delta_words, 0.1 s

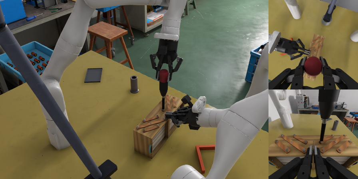R 123 801 889, -77 37 53, 57 0 82, 4. L 94 634 945, -16 87 -47, -95 0 32, 35. Camera 945, -2 60 80, 100 4 0

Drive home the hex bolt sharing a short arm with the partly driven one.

R down 5 near 1 tipright 1 open 3 L down 1 close 15
